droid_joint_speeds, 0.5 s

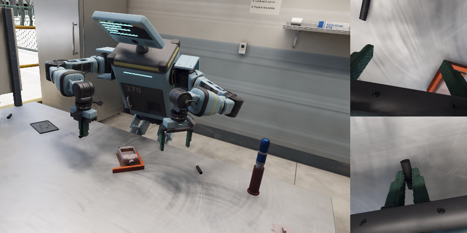R joints 119 21 -93 89 -91 89 -106, 533 -82 86, -2 -4 -100, 11 99 -5, 13. L joints 98 59 -60 104 81 -102 -94, 506 349 117, 0 0 -100, 71 -71 0, 110. Torso joints 354. Base. Camera 1428 613 603, -90 -27 -35, -32 94 10

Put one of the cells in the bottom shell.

[-0.03, -0.52, 0.04, -0.44, 0.04, 0.06, 1.23, 1.00, 0.00, 0.06, 0.02, 0.00, 0.02, 0.00, -0.05, 0.00, 0.000, 0.000, 0.000, 0.000]
